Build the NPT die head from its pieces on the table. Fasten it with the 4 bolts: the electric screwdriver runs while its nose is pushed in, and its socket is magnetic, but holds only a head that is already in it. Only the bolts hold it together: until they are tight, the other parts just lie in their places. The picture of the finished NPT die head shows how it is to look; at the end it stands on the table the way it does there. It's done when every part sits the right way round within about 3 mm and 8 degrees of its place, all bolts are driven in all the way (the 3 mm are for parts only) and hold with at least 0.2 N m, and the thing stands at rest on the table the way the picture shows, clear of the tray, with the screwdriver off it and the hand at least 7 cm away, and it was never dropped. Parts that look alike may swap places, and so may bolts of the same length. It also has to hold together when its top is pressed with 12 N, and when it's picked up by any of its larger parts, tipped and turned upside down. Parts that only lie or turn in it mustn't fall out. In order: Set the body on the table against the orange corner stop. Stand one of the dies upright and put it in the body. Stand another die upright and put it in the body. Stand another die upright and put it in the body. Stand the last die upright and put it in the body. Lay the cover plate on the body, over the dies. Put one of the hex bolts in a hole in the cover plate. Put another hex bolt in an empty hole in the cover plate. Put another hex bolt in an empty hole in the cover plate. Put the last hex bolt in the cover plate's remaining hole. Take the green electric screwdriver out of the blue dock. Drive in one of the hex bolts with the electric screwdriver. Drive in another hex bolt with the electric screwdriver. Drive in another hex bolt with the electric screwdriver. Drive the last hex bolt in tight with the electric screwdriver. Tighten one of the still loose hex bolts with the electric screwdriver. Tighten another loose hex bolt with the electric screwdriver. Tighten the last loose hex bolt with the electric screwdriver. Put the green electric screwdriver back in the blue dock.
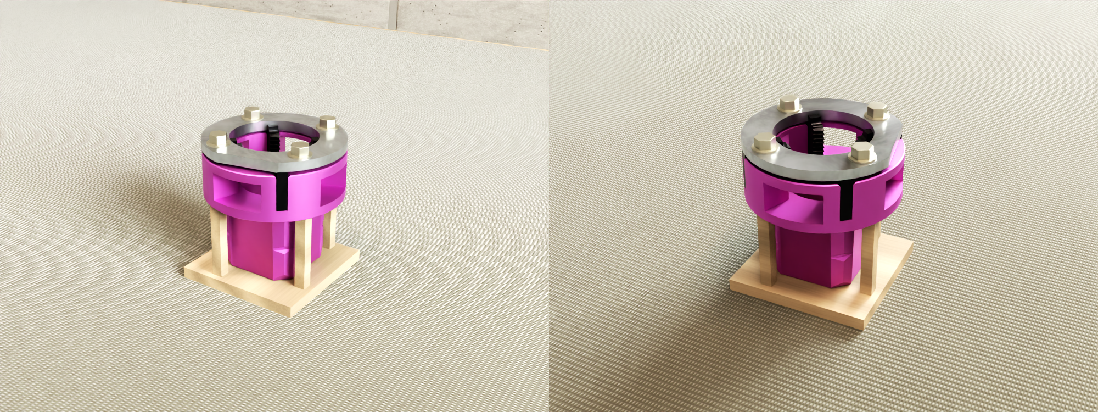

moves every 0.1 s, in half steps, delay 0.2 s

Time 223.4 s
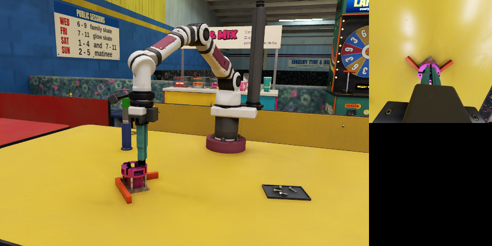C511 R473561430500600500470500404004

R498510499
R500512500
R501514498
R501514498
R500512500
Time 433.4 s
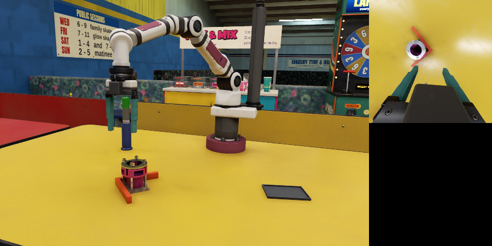C511 R454544448500600496405501530064

R463468594498504499495
R467472597498504499500
R470474598498504501495
R476476599499504502500
R482478601499504502495
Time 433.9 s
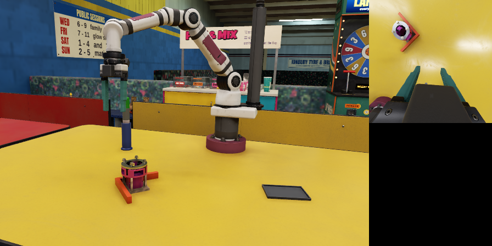C511 R443534472500600492406503533054

R488478603499506502500
R492478604499506502500
R498480603499504502500
R505482599499504504500
R509486592499504504500
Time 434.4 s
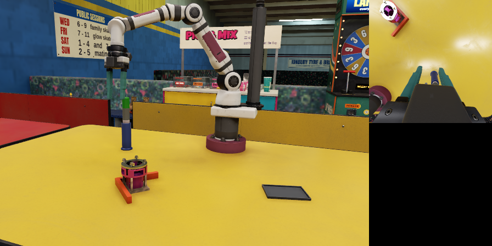C511 R439527500497599489407501537044

R511494580499504502500
R511504555500504500500
R507510533
R504508516502502501500
hold
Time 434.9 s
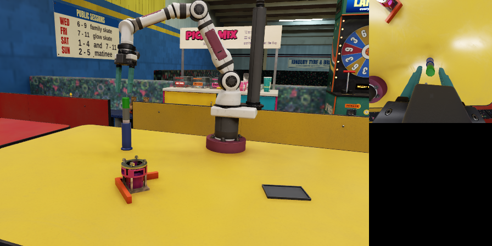C511 R441525522494599486409500541044

R500500500
hold
hold
hold
hold
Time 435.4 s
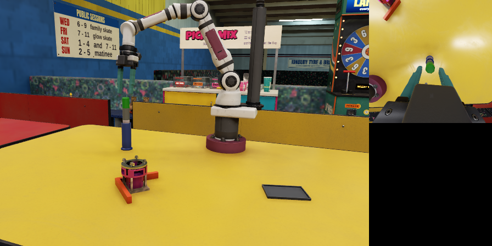C511 R441526524493599487409499541044

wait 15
R500506500500502500500
R500520500500506500500
R502536501500508500500
R502552501500506500500
R500562500
R500564500
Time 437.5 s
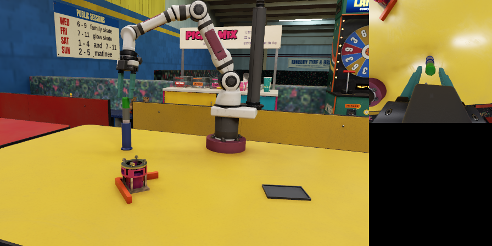C511 R441533524493599487411500546044

R500564500
R500564500
R502556501
R502540501
R500526500
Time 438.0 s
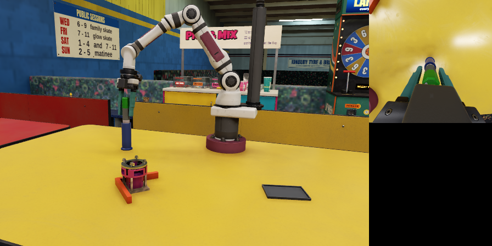C511 R441551524493599487411500546044

hold
R500502500
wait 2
R500500500500500500460
R500500500500500500460
R500500500500500500460
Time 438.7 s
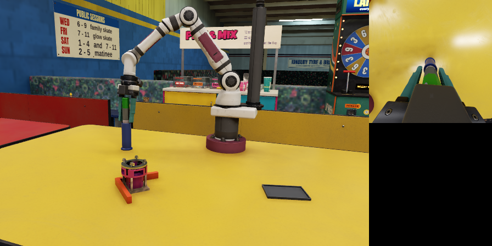C511 R441554524493599487411499546044

R500500500500500500463
hold
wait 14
R500488500
R501468498
R500444500
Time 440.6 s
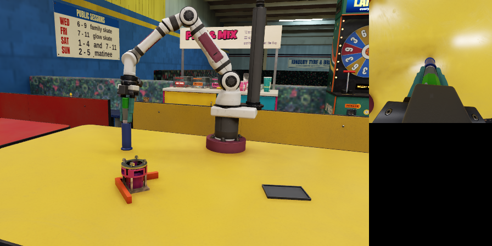C511 R441554524493599487411499546028

R498426499
R498416499
R500414500
R501422490
R500432471
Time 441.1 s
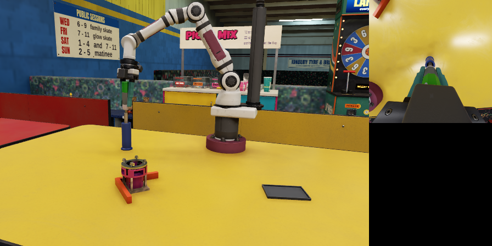C511 R441536524493599487411499546028

R501452444
R502478418
R507494402
R510502399
R515504396
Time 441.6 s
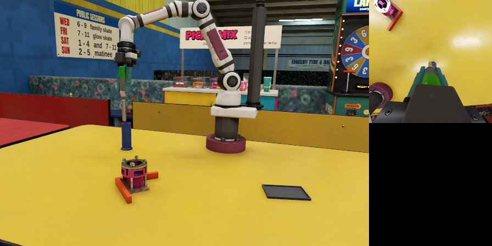C511 R442524510493599488411499546028

R519502395
R523502396
R525504397
R529506398
R533506399
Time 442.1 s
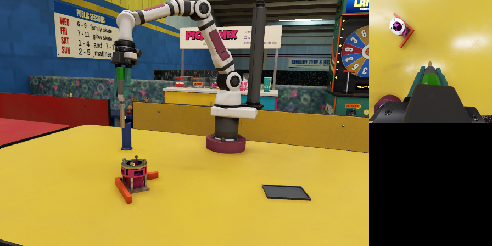C511 R447524481493599488411499546028

R536504400
R540504403
R542506404
R543506406
R541508414
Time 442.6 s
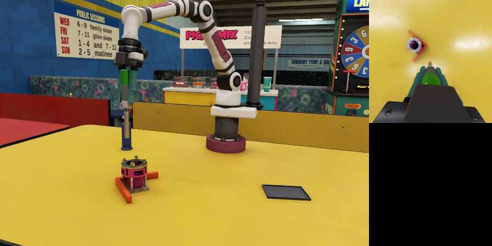C511 R457526454493599488411499546028

R538510423
R529514442
R517520463
R507516481
R502506494
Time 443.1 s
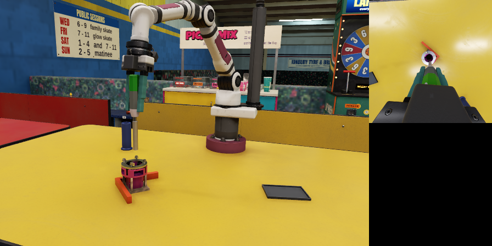C511 R467529435493599488411500546028

hold
hold
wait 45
R501500502
R502502515
R501504527
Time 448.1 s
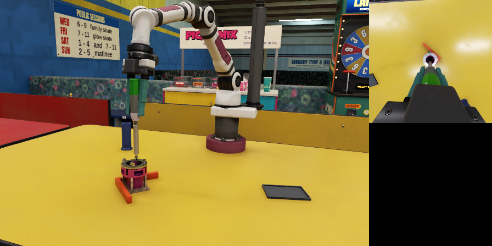C511 R467531433493599487411500546028

R501508525
R502512515
R500512508
R499508504
R499504502
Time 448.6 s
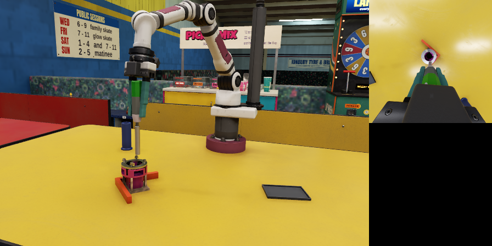C511 R468533438493599487411500545028

R497502503
R495504503
R496504501
R497504497
R497504495
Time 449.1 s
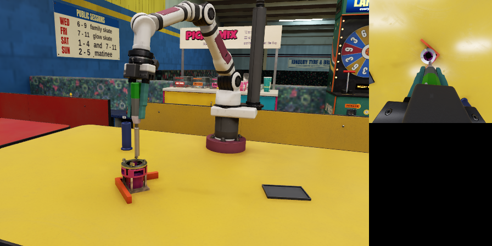C511 R467534439493599486411500546028

R502504494
R505504495
R505500497
R504500501
R503500503
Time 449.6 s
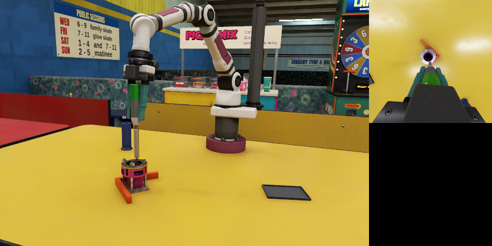C511 R467535438493599488411500546028

R501500504
R499502504
R498502501
R498502499
R498504499
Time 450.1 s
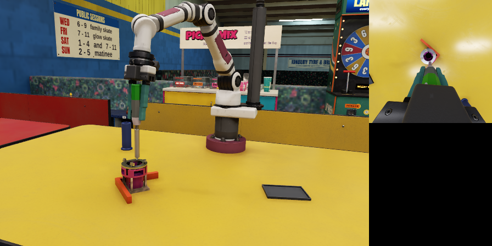C511 R467535439493599486411500546028

R500504500
R502506499
hold
R500504500
R500500500
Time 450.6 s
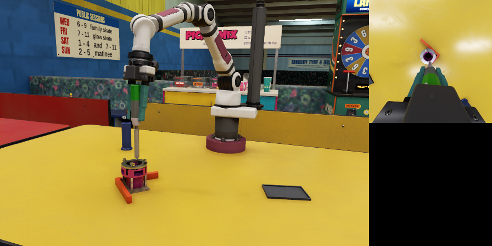C511 R467536438493599487411500546028

hold
R500500500
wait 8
R500504500
R500506500
R500506500
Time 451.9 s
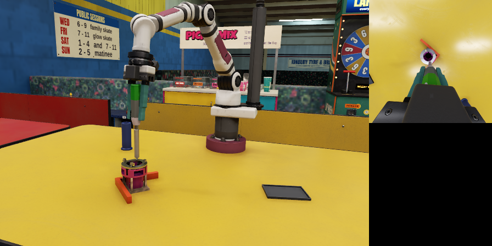C511 R467535438493599487411500546028

R500506500
R500506500
R500508500
hold
hold
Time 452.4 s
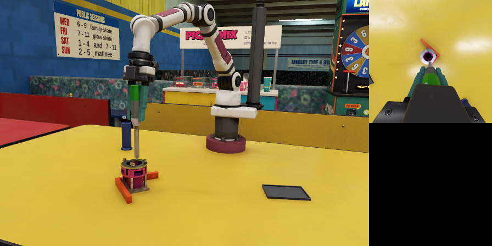C511 R467536438493599487411500546028

R502506501
R502508501
hold
R500508500
R500508500
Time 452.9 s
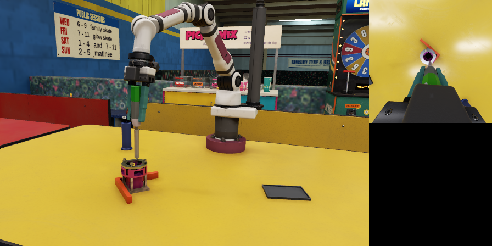C511 R467536438493599487411500546028

R500508500
R500508500
hold
hold
hold
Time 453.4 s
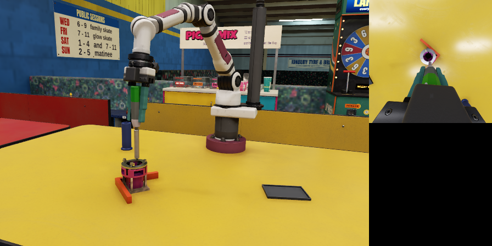C511 R467537438493599487411500546028

hold
hold
hold
hold
hold
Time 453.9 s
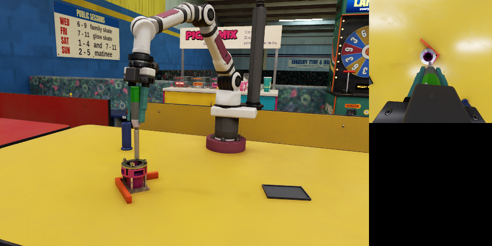C511 R467537438493599487411500546028

hold
hold
hold
R500500500
R501494502
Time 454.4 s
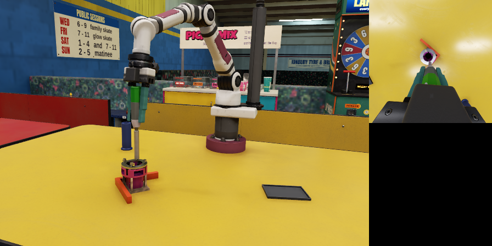C511 R467537438493599487411500546028

R501490502
R499484502
R500478500
R501480498
R498486485
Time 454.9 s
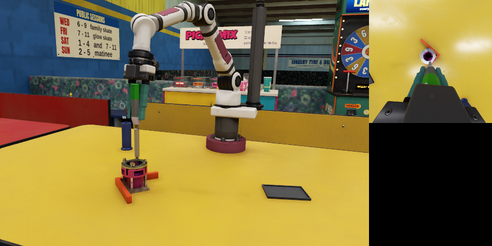C511 R467534439493599487411500546028

R494494469
R494498457
R494498448
R493498452
R492500460
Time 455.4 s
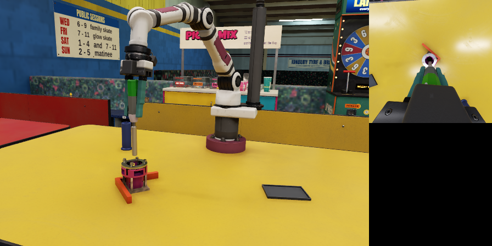C511 R466532430494599488411500546028

R496506476
R499512489
R499510496
R501506498
R501504498
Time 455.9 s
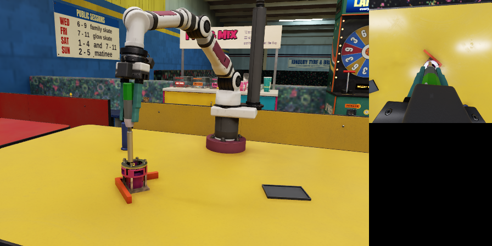C511 R465534424493599487411500546028

R503502497
R505504497
R504504499
R504504501
R503504503
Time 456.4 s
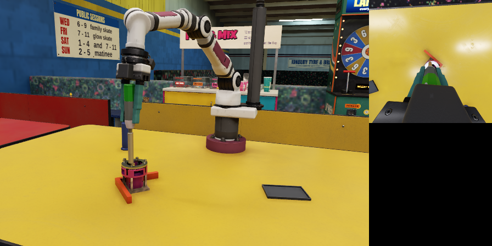C511 R466534424493599487411500545028

R501504504
R496502505
R493504502
R494504500
R494504498
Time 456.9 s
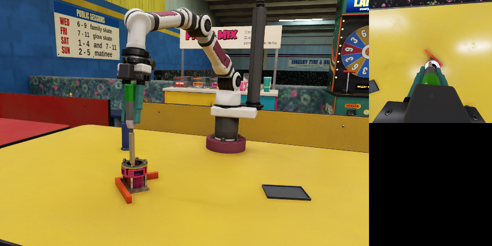C511 R466534424494599486411501545028

R497506497
R499506498
R501506498
hold
R500508500
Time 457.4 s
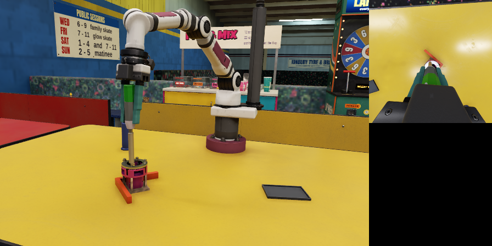C511 R466535424494599487411500545028

R498508501
R498506501
hold
hold
R500502500
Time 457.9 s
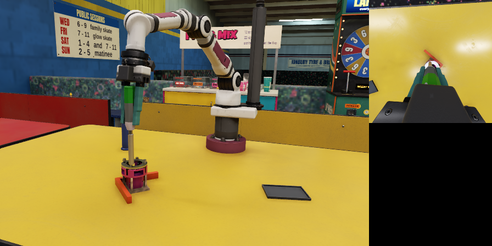C511 R466536424493599487411500545028

R499500502
R499500502
hold
hold
hold
hold
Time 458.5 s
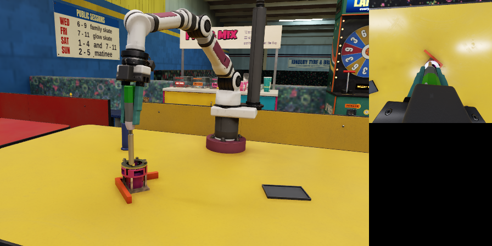C511 R466535424493599487411500545028

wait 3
R500502500
R500504500
R500506500
R500506500
R500506500
R500508500
hold
hold
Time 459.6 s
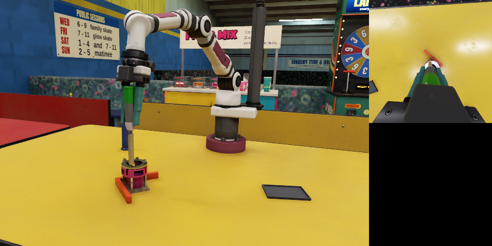C511 R466536424493599487411500546028

R498506499
R498508499
hold
R500508500
hold
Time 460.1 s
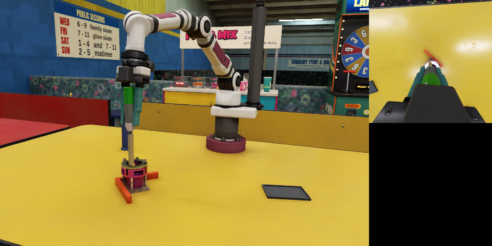C511 R466536424494599487411500546028

R500508500
hold
hold
R500508500
hold
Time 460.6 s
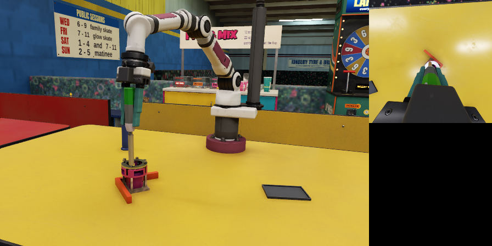C511 R466536424493599487411500546028

hold
hold
hold
hold
hold
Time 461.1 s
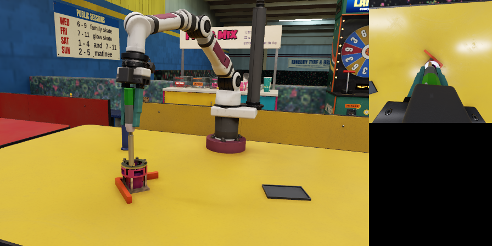C511 R466537424493599487411500546028

hold
hold
hold
R498504499
R499498498
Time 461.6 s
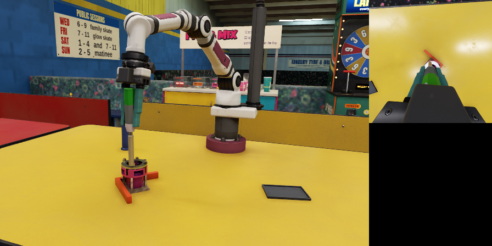C511 R466537424493599487411500546028

R501492498
R501488498
R501480498
R501478498
R496482505
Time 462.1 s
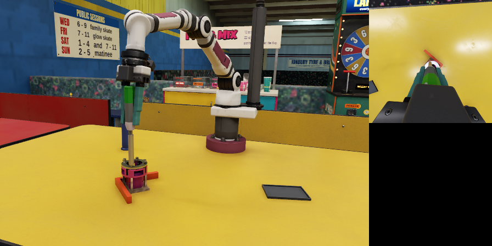C511 R466535424493599487411500545028

R486490519
R479496529
R475498537
R478500535
R486508521
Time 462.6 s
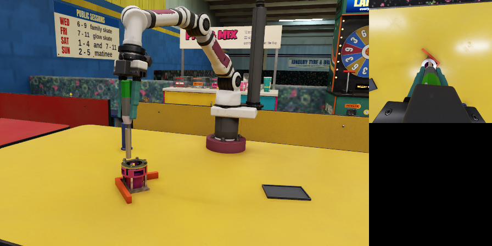C511 R462532428493599487411500545028

R493512509
R499508502
R499506502
R498502501
R496502501
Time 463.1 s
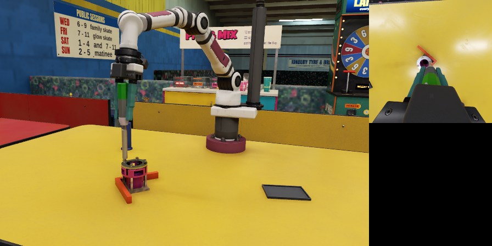C511 R459534432493599487411500545028

R494504498
R495504496
R497504495
R502504494
R505504495
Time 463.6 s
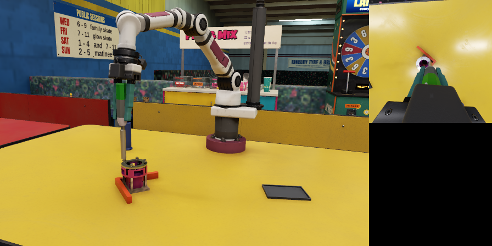C511 R458534432494599487411500546028

R506504500
R506504502
R503504505
hold
R499506504
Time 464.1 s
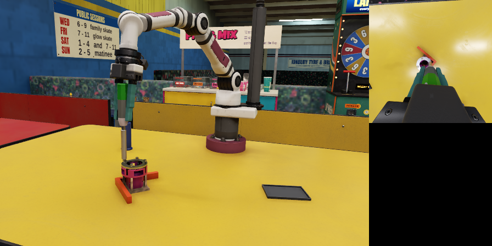C511 R459534432493599487411499545028

R498502501
R498502499
R498502499
R500504500
R500506500
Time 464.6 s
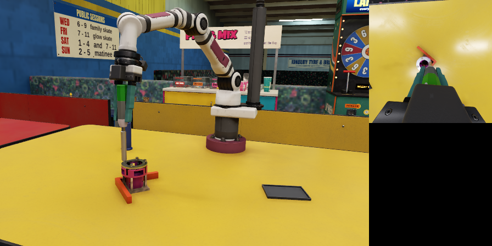C511 R459535432493599486411500545028

hold
hold
hold
R500500500
hold
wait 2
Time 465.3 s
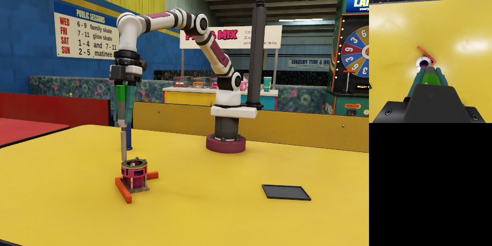C511 R459535432493599487411500546028

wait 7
R500506500
hold
R500506500
hold
R500506500
hold
